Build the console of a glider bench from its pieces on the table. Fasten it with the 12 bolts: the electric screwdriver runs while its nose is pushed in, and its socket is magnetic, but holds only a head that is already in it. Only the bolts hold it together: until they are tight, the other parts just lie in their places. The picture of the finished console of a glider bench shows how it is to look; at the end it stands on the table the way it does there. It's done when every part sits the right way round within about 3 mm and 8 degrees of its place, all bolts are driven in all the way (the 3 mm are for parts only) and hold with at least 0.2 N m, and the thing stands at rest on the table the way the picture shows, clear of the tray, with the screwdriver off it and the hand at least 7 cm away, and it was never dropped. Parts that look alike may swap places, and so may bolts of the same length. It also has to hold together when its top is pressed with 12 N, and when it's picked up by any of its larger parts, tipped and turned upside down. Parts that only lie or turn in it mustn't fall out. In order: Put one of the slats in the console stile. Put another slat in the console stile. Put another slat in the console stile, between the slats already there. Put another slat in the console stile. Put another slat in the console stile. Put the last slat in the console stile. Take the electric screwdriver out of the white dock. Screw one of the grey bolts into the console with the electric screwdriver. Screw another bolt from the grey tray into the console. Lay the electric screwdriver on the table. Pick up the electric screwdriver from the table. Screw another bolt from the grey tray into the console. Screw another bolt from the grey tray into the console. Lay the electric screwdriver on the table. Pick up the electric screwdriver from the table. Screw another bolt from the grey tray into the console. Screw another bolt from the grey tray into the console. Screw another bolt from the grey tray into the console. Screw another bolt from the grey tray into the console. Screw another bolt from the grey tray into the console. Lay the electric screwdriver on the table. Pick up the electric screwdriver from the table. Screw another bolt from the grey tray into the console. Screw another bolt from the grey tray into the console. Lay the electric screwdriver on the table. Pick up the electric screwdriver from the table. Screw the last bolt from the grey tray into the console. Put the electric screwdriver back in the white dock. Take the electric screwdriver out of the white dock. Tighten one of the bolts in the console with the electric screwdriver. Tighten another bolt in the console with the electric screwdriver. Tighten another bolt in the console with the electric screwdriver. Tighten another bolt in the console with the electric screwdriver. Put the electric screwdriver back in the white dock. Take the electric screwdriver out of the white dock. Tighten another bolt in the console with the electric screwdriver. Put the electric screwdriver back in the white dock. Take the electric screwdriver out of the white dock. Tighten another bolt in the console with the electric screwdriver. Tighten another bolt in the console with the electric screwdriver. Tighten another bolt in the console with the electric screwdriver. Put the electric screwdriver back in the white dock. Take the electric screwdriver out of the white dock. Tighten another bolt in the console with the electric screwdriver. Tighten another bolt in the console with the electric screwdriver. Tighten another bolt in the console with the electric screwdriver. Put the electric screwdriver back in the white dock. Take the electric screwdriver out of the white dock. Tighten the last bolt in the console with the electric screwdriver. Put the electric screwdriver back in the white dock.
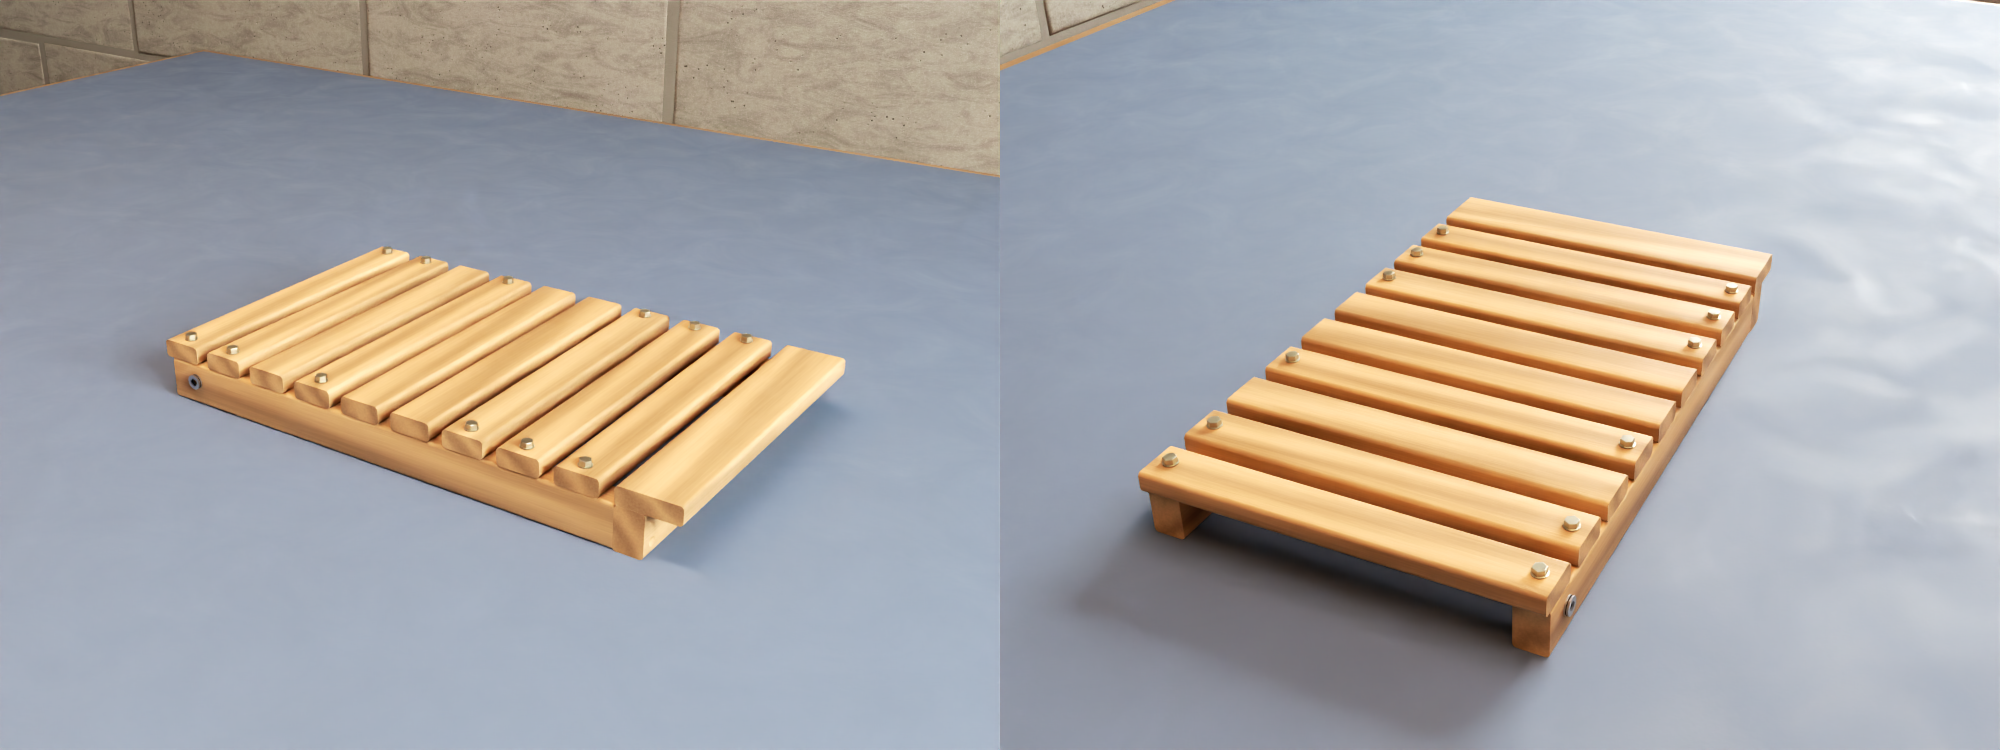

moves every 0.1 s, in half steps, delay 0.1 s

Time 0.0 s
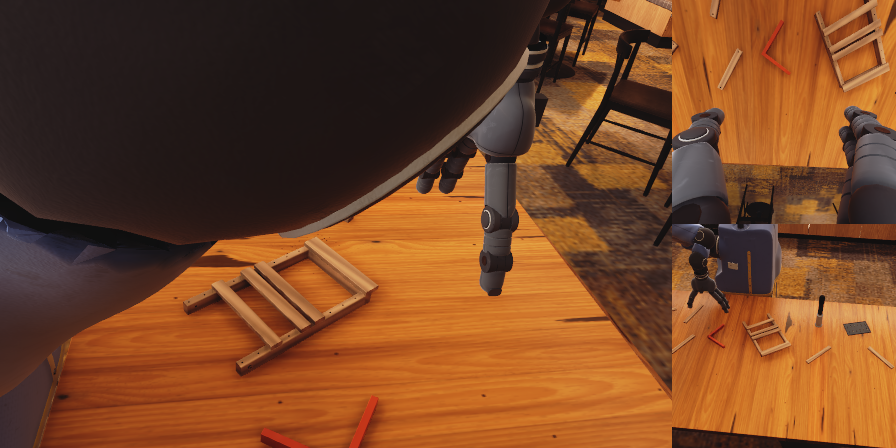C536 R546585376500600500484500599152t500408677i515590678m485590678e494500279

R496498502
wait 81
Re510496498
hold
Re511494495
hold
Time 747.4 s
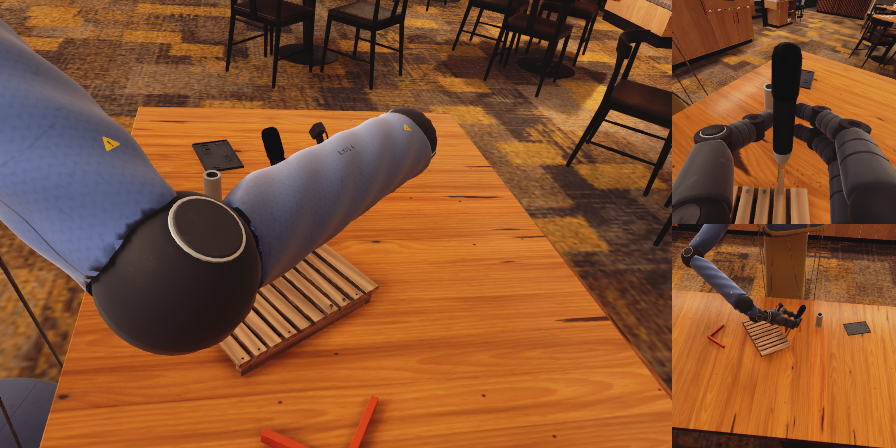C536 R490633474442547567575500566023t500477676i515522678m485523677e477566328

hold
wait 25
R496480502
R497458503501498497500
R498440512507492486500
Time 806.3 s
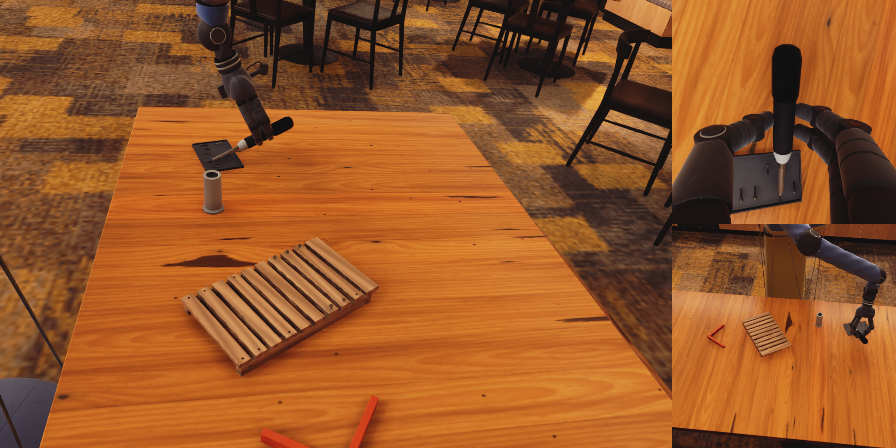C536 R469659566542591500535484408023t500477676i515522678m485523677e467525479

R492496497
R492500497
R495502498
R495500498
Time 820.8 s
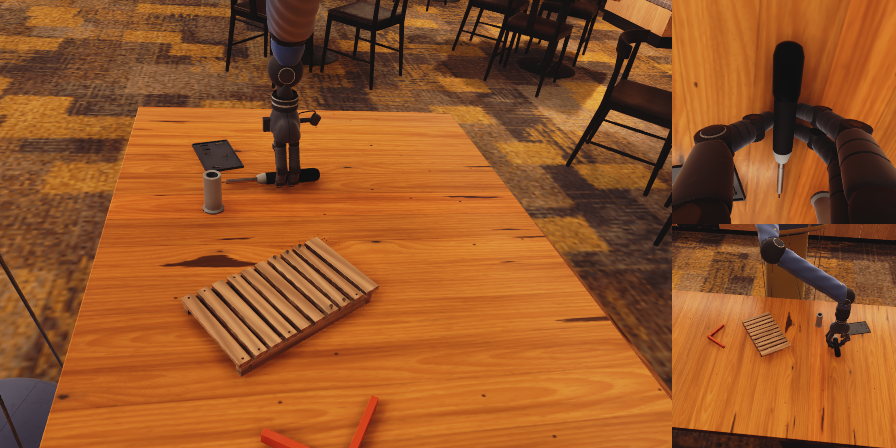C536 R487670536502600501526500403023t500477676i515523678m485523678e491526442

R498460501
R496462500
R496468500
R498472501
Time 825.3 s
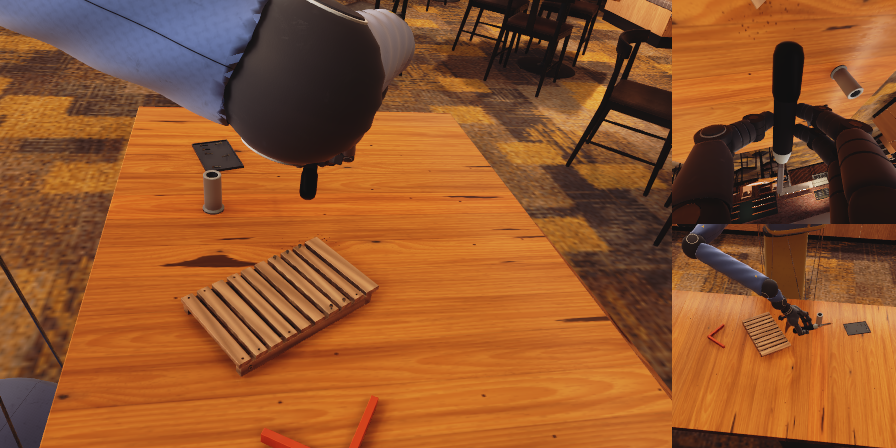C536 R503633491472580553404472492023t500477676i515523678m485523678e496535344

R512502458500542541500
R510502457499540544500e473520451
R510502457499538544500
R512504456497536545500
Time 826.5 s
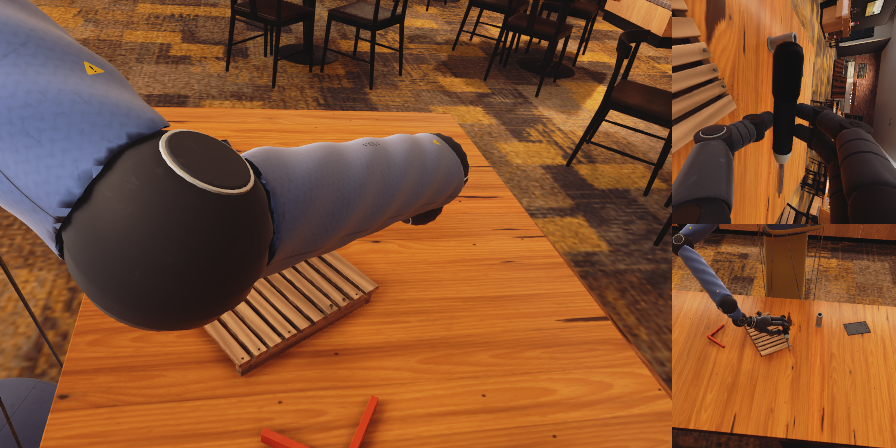C536 R513632461456544578503414550023t500477676i515522678m485522678e478550316

R518476455493522555500
R518472455493518555500
R516470456491516556500
R518466455491514556500
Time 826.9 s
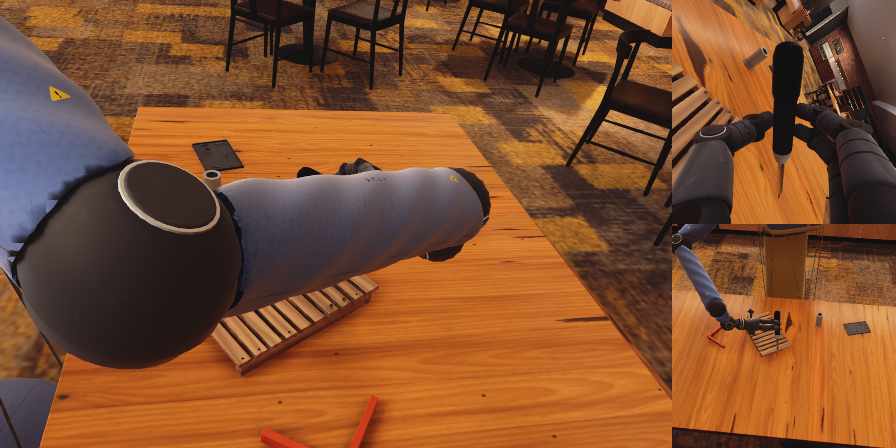C536 R518627451454530583545427551023t500477676i515522678m485522678e474552312

R516464456491512556500
R516466456492510558500
R518472455492508558500
R520482455492506558500
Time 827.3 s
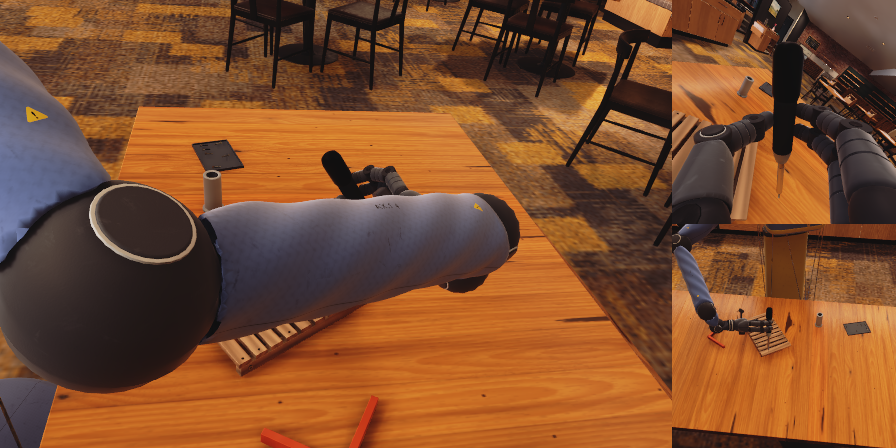C536 R522621442452517586573454550023t500477676i515522678m485522678e472554311

R519498457491504556500
R514516461490502554500
R509526475494500537500
R501528491498500516500
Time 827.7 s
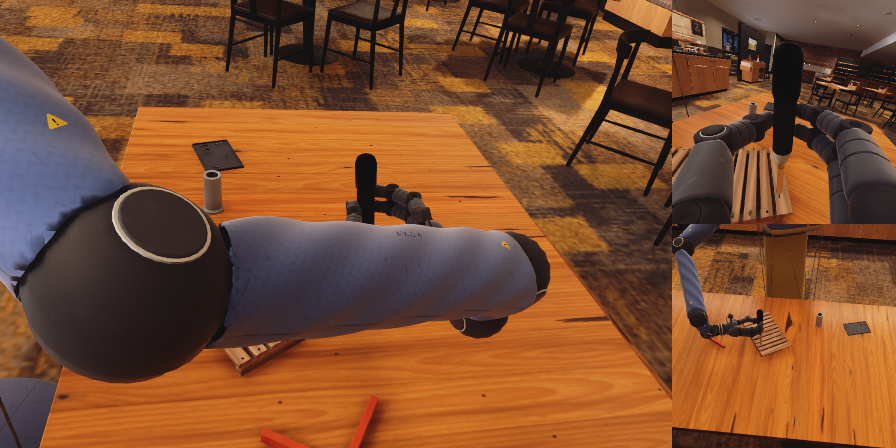C536 R527622431451501587587496549023t500477676i515522678m485522678e476557318

R496516500
R493504503500498500500
R493496503
hold
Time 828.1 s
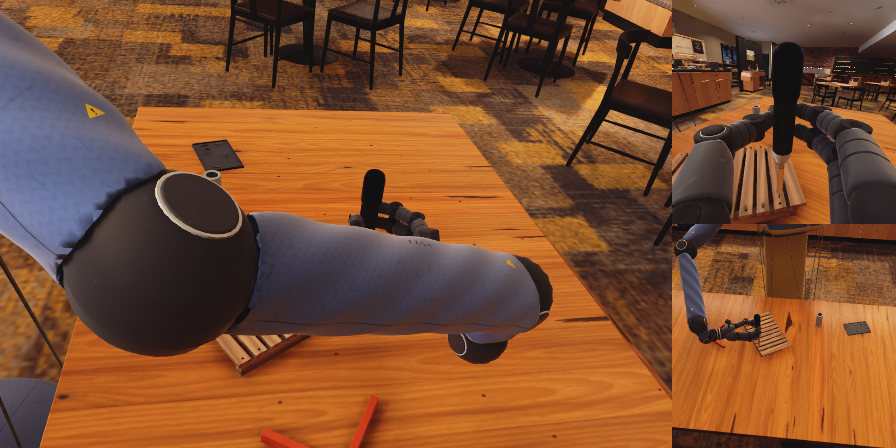C536 R528625430451499587587500549023t500477676i515522678m485522678e477557321

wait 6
Rt500521491
hold
hold
hold
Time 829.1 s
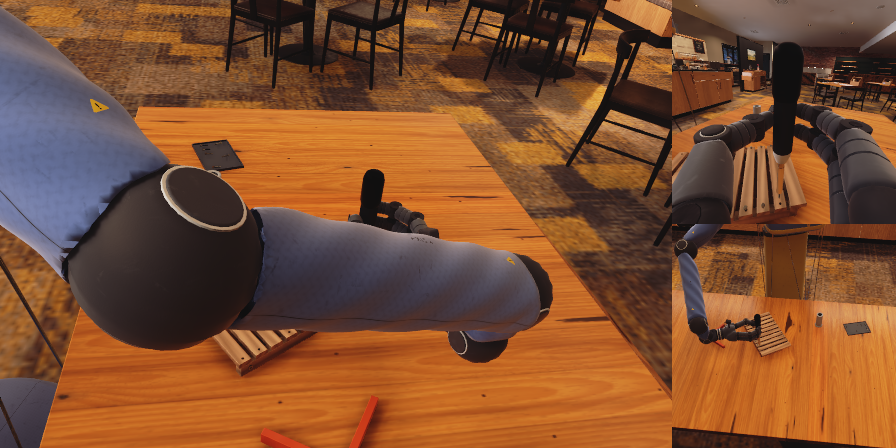C536 R528625430451499587587499549023t500477676i515522678m485522678e478556321

hold
hold
hold
hold
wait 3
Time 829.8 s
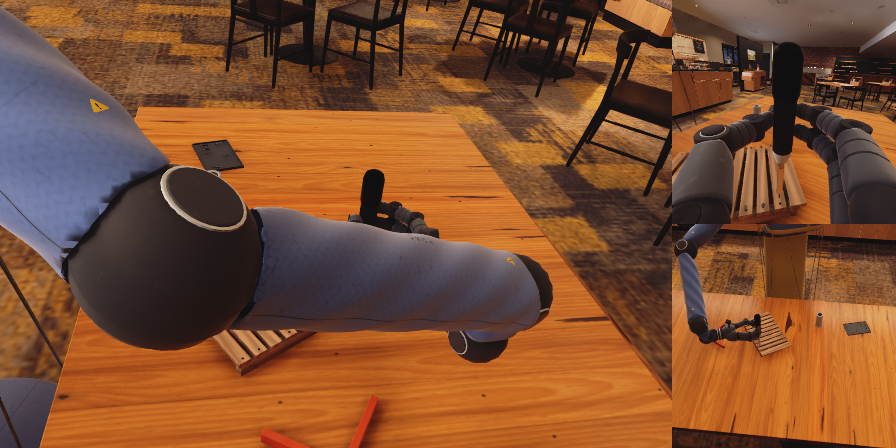C536 R528625430451499587587499549023t500477676i515522678m485522678e478556321

hold
hold
hold
hold
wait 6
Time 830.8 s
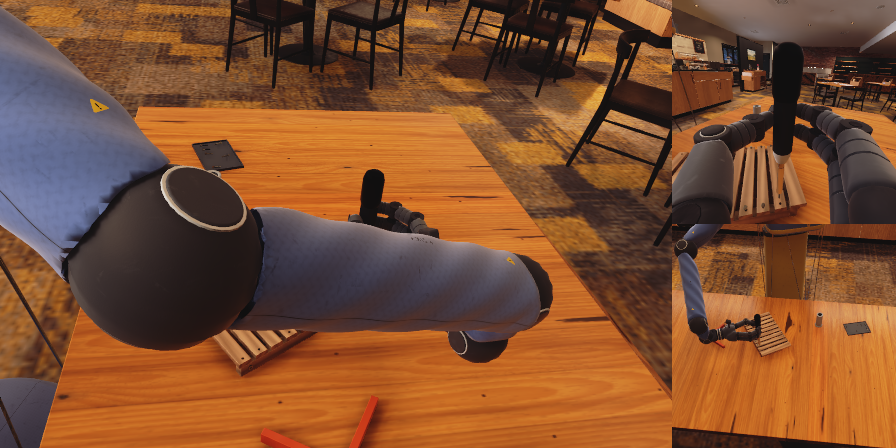C536 R528625430451499587587499549023t500477676i515522678m485522678e478556321

R494498502
R497504503e508496509
R500508504498500501500
R499508503
R497504503
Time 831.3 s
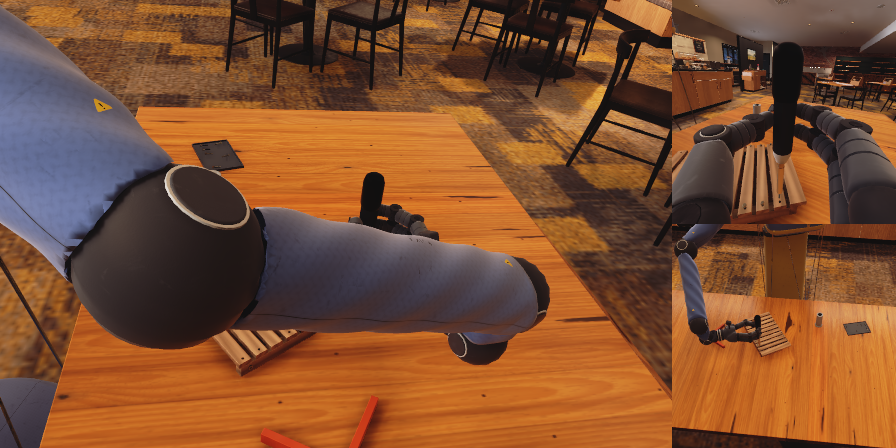C536 R528627430451500587587500549023t500477676i515522678m485522678e478556322

hold
hold
hold
hold
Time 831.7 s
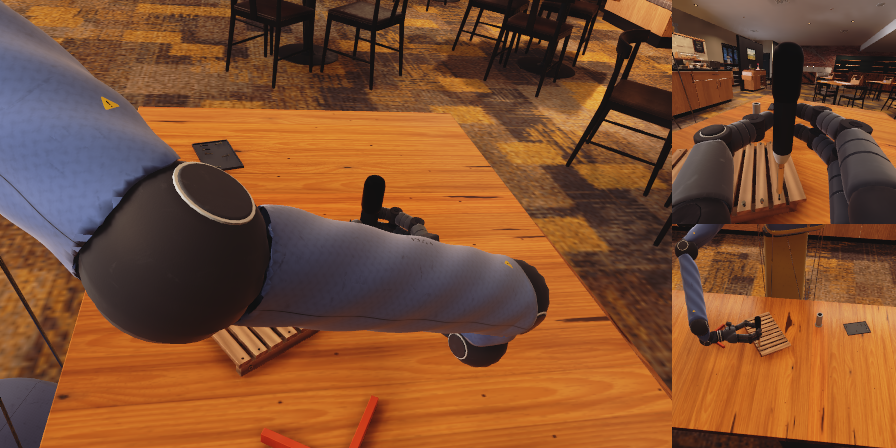C536 R528628430451500587587500549023t500477676i515522678m485522678e479556322

hold
hold
R494498502
R494500502
R494502502
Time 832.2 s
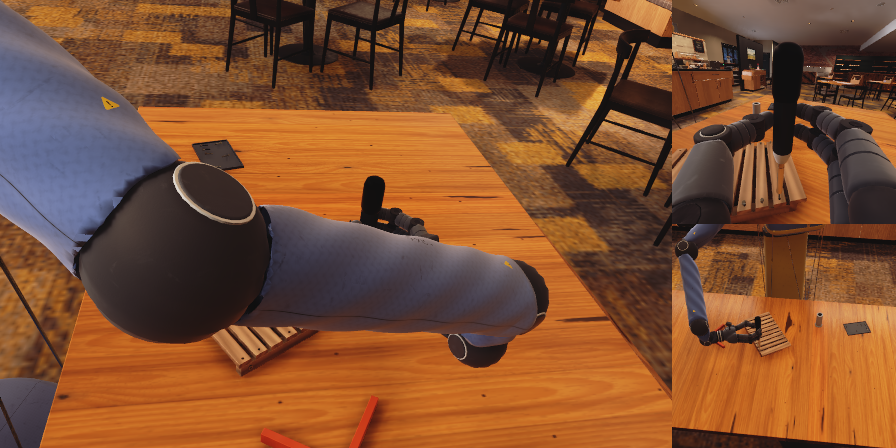C536 R528629430451500587587500549023t500477676i515522678m485522678e479557323

R496502502
hold
hold
R494498501
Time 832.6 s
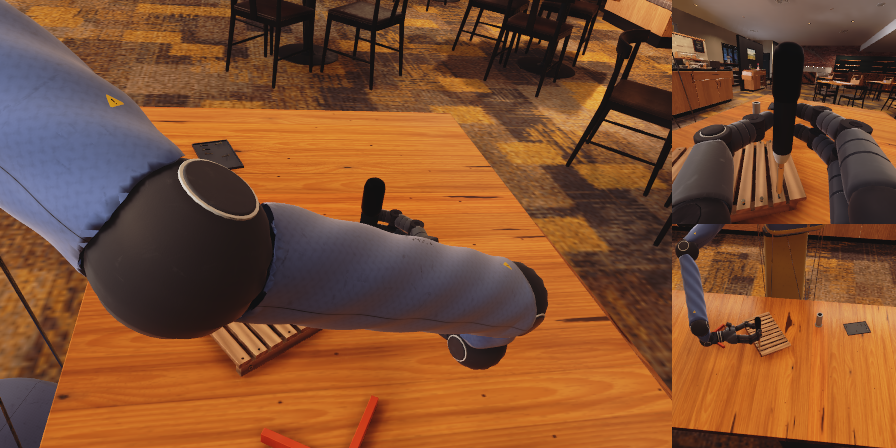C536 R529629430451500587587500549023t500477676i515522678m485522678e479557323

hold
hold
hold
R497498503
R502496506
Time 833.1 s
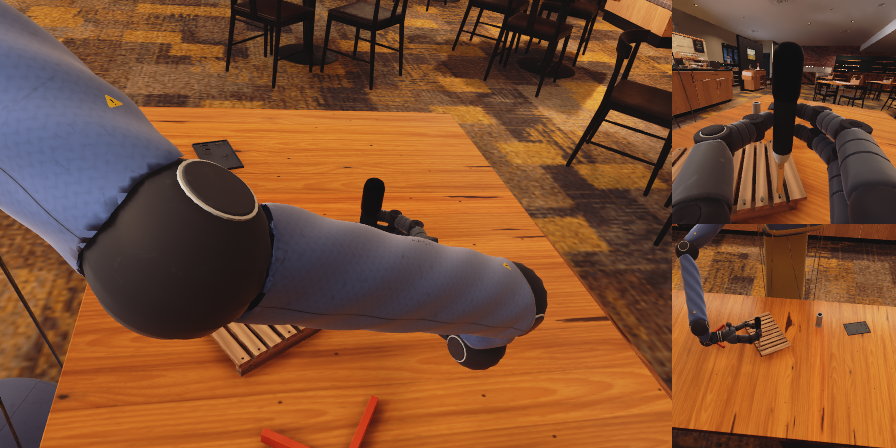C536 R529630430451500587587500549023t500477676i515522678m485522678e479557324

R502494506
R500494504
R494494501
R484494494
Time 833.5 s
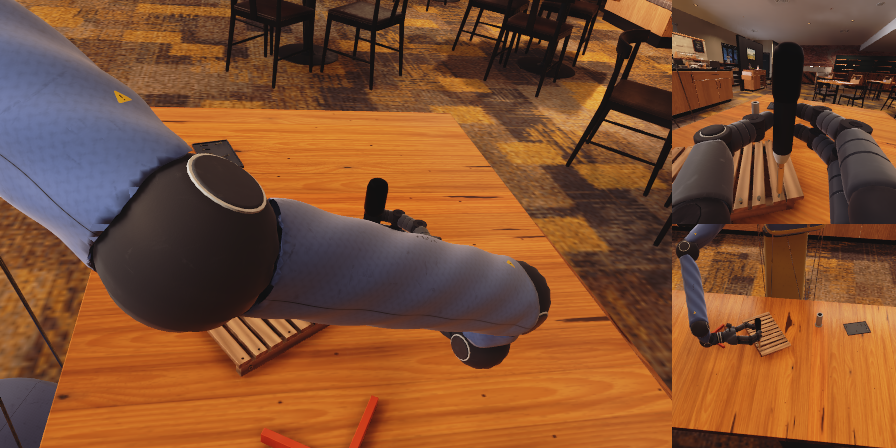C536 R530630431451500587587500549023t500477676i515522678m485522678e480556324

R479494492
R484496494
R496494502
R505496511
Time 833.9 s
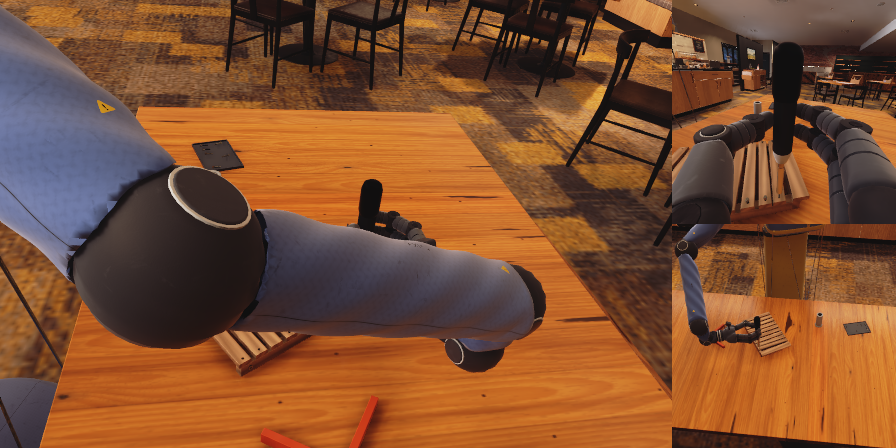C536 R527630429451500587587500549023t500477676i515522678m485522678e478557322

R507496517
R503494512
R494496502
R484496494
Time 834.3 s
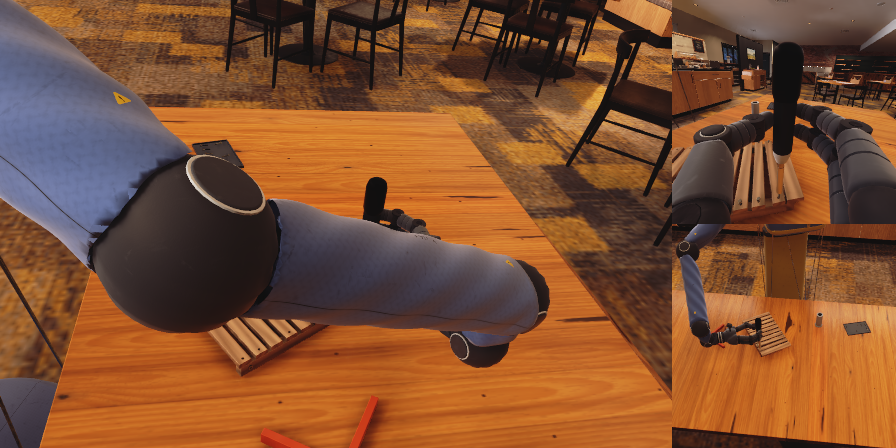C536 R529630431451500587587500549023t500477676i515522678m485522678e480556324

R480494489
R486496493
R494496502
R504496514
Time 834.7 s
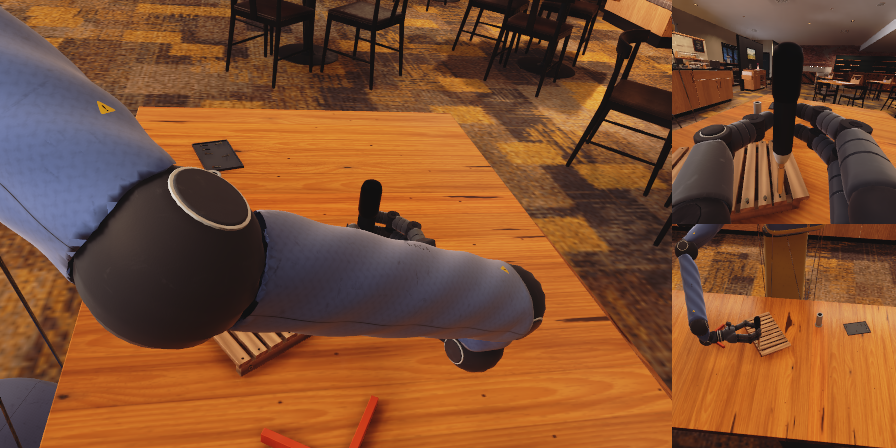C536 R527630430451500587587500549023t500477676i515522678m485522678e478557322

R507496517
R503494512
R496494502
R491496495
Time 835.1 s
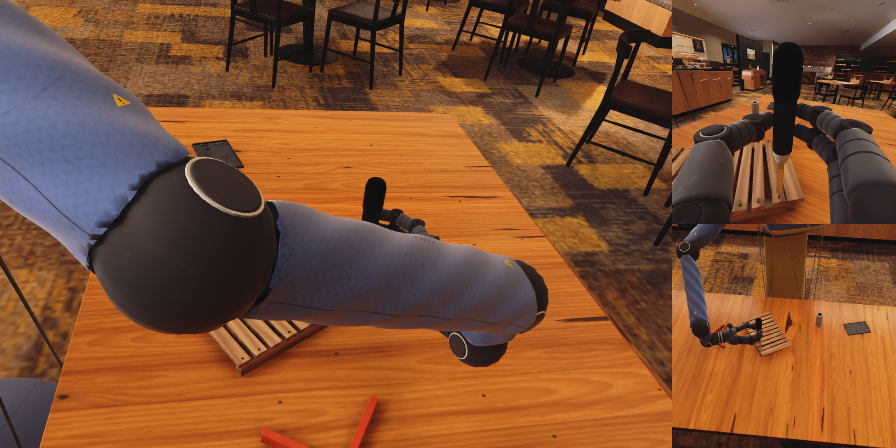C536 R529630432451500587587500549023t500477676i515522678m485522678e480557325

R490496491
hold
hold
hold
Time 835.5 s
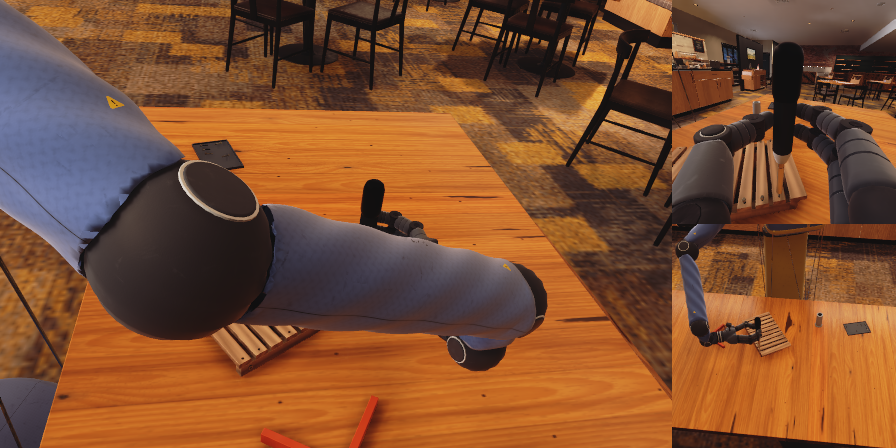C536 R528630430451500587587500549023t500477676i515522678m485522678e479557324

R494494502
hold
Re510502524
hold
R495498504
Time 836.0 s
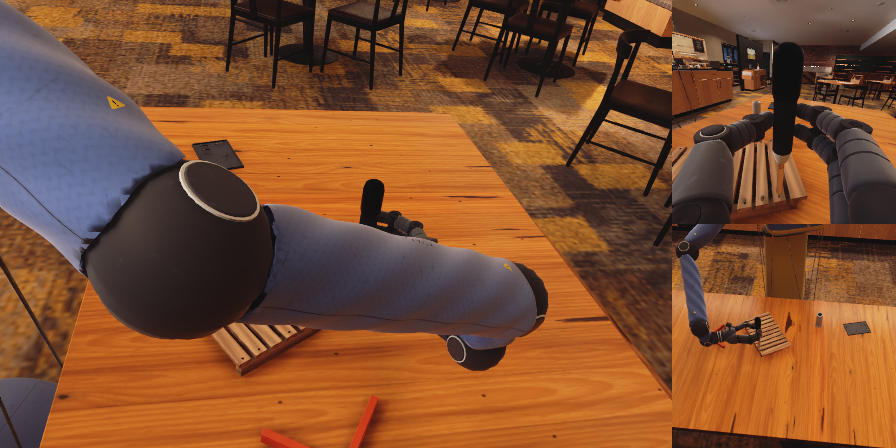C536 R528630430451500587587500549023t500477676i515522678m485522678e479557324

R494500501
R494502501
R494504501
hold
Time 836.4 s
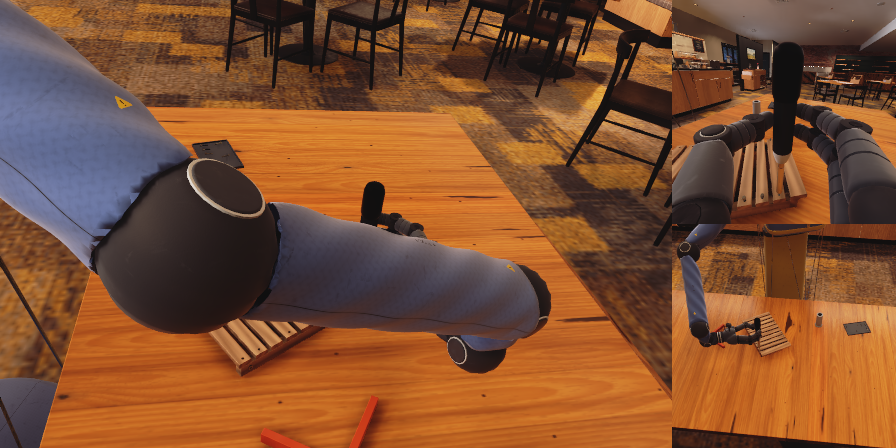C536 R529631430451500587587500549023t500477676i515522678m485522678e480558326

hold
R494496502
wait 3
Rt500521492
R500496504
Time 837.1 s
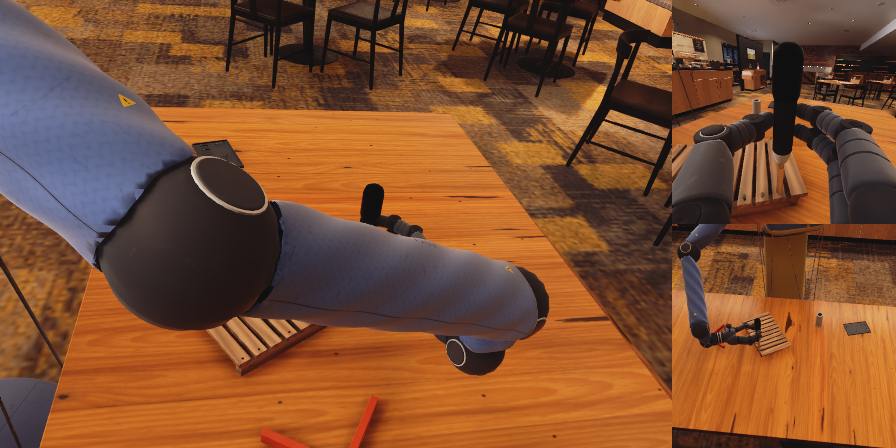C536 R528632430451500587587500549023t500477676i515522678m485522678e480558326

R504496505
hold
R494494501
R485494495
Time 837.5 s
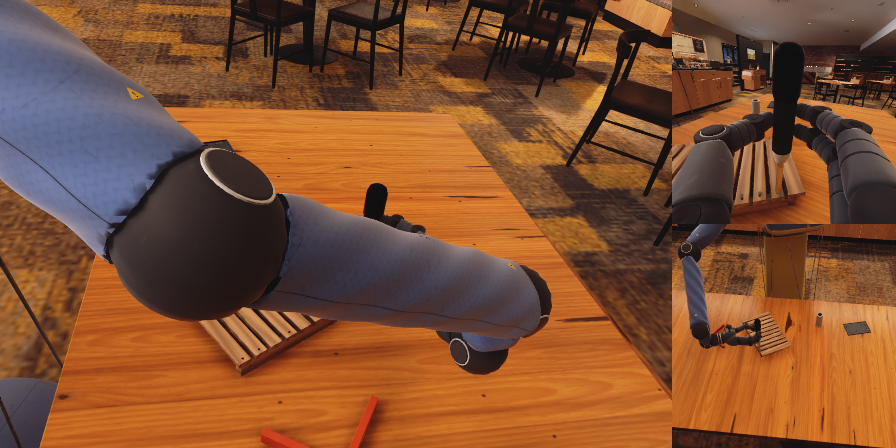C536 R529632430451500587587500549023t500477676i515522678m485522678e481557327

R483494490
R486494493
R493496503
R501496513
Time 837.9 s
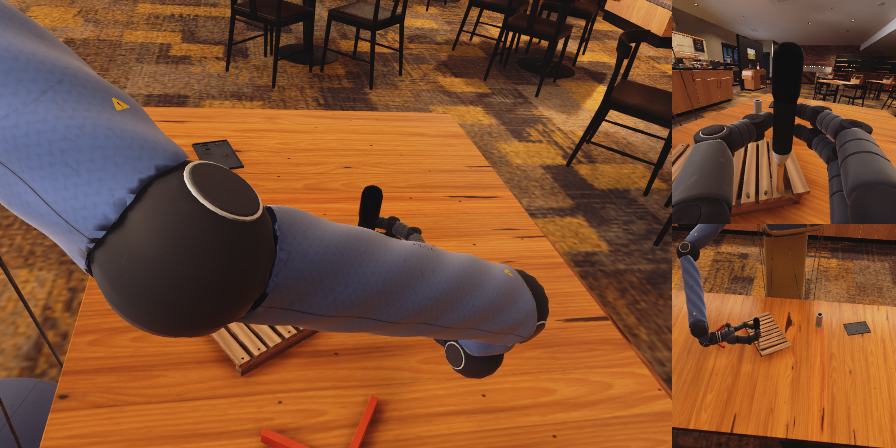C536 R528632429451500587587500549023t500477676i515522678m485522678e480558325

R507494517
Rt500522491
R494496502
R486496493
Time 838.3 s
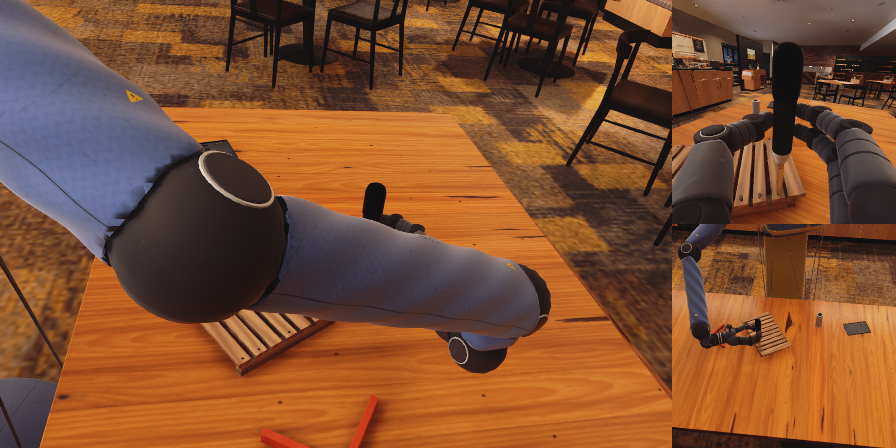C536 R529632431451500587587500549023t500477676i515522678m485522678e481557327

R481494491
R484496494
R494496502
R503494512
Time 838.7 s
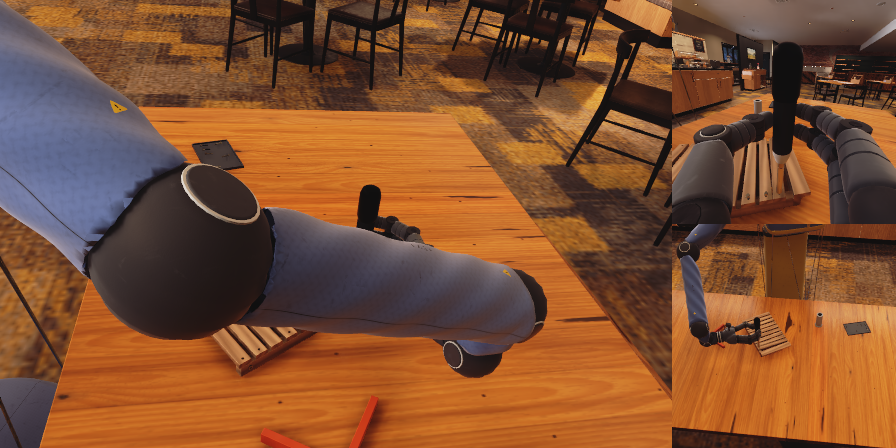C536 R528632429451500587587500549023t500477676i515522678m485522678e479558325

R507496517
hold
R494494502
R486494493
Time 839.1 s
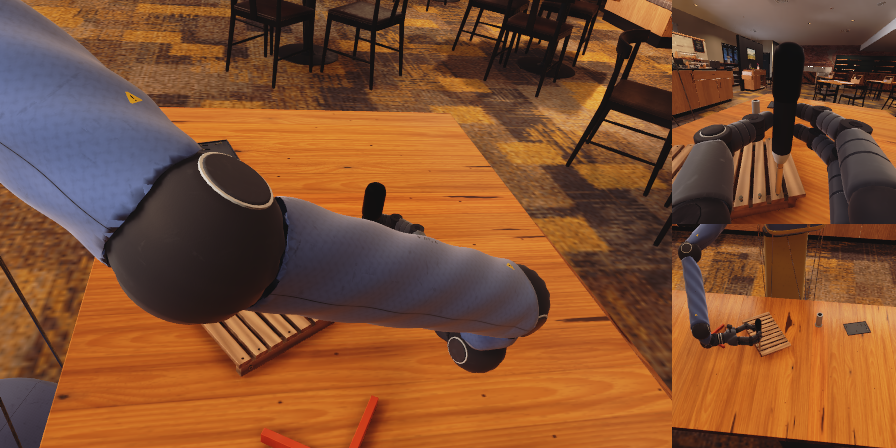C536 R529632431451500587587500549023t500477676i515522678m485522678e481558328

R481494491
R484494494
R492496501
R501496506
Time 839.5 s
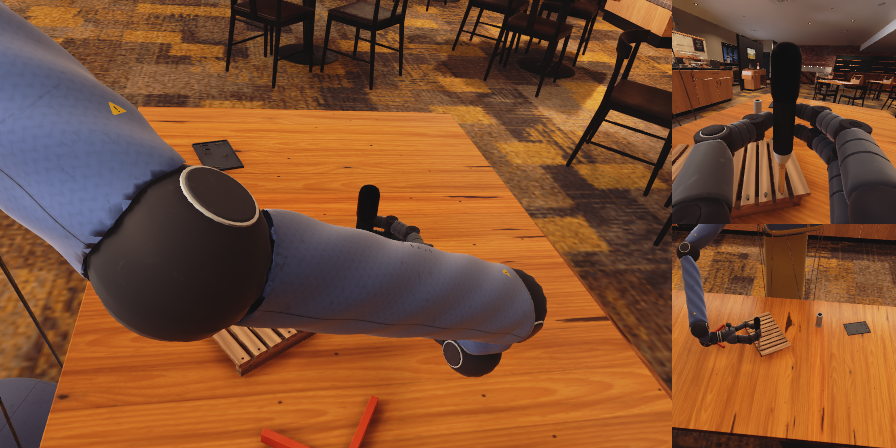C536 R527632429451500587587500549023t500477676i515522678m485522678e479558325

R503496507
hold
hold
hold
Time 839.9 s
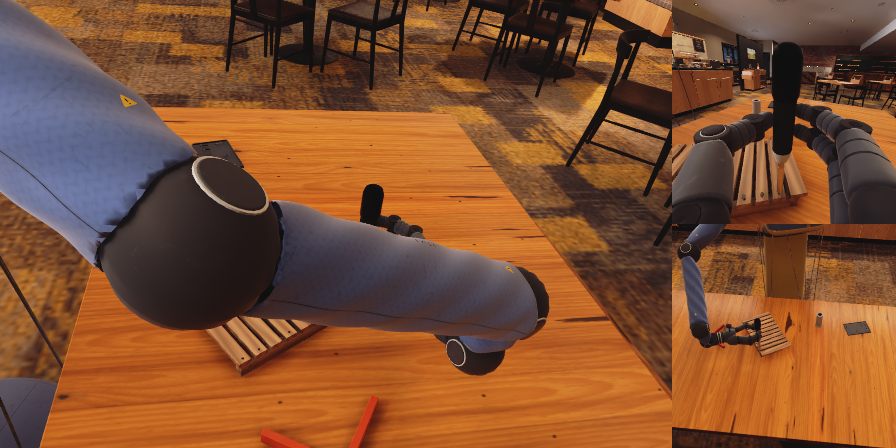C536 R528632430451500587587500549023t500477676i515522678m485522678e480558326

hold
Re509496516
hold
R494498502
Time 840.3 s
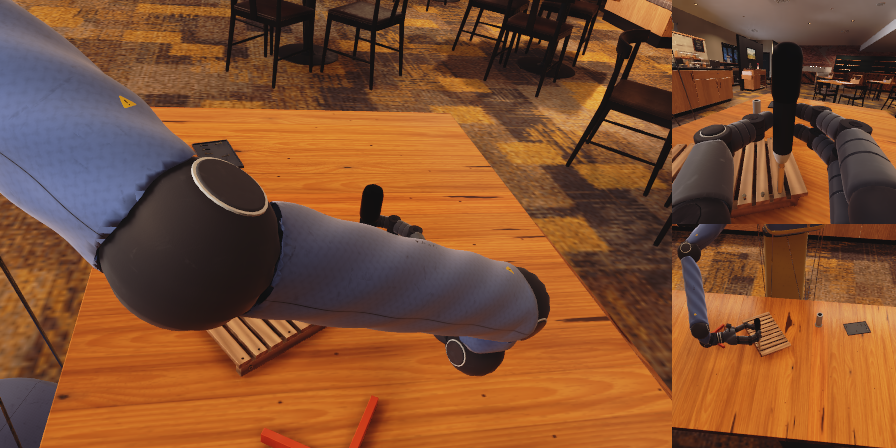C536 R528632430451500587587500549023t500477676i515522678m485522678e480558327

R494500502
R494504501
R494506501
hold
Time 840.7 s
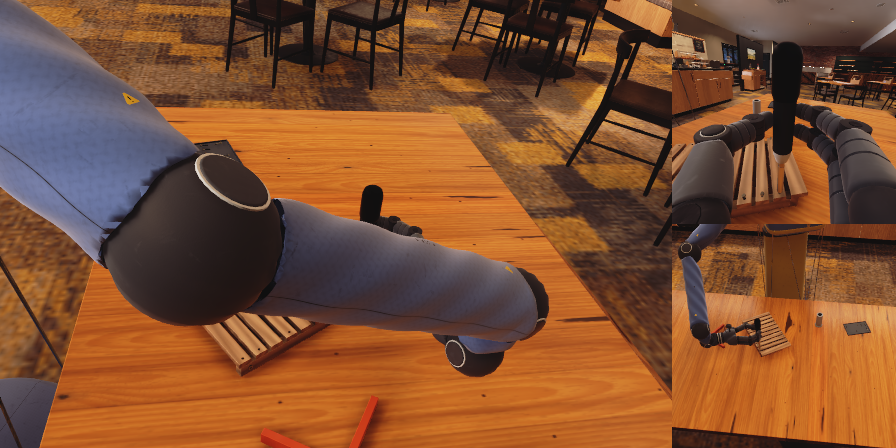C536 R528633430451499587587500549023t500477676i515522678m485522678e481558328

hold
hold
hold
hold
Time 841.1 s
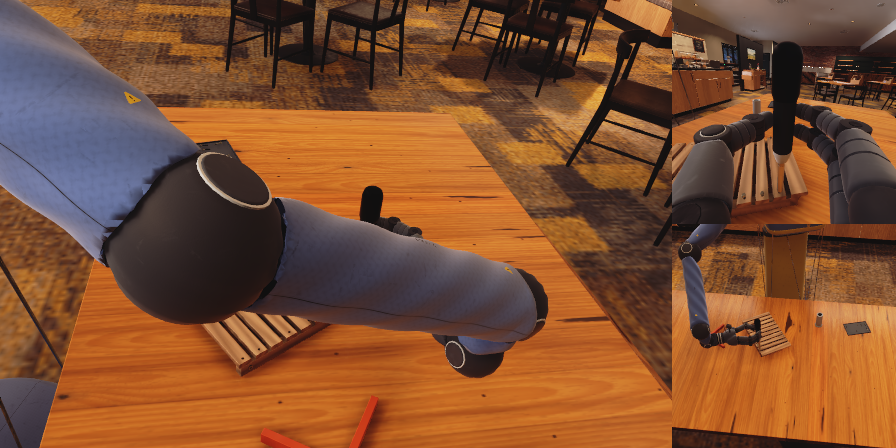C536 R528633430451499587587500549023t500477676i515522678m485522678e481558328

hold
hold
hold
hold
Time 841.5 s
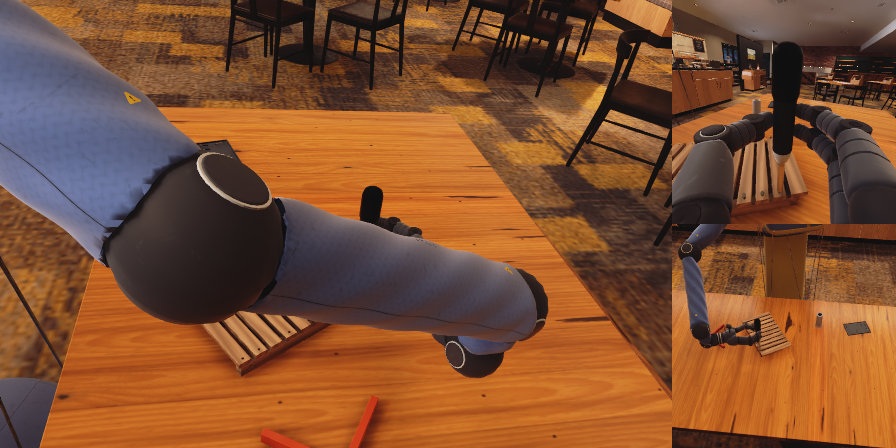C536 R528633430451499587587500549023t500477676i515522678m485522678e481558328

hold
hold
hold
hold
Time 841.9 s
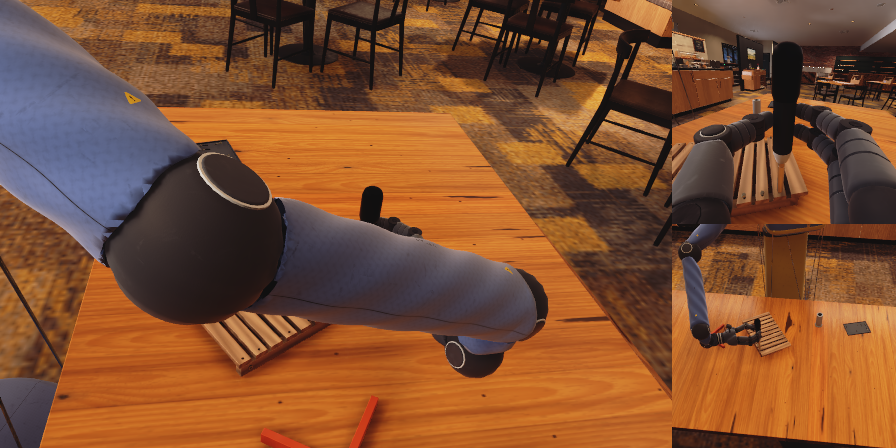C536 R528633430451499587587500549023t500477676i515522678m485522678e481558328

hold
hold
hold
hold
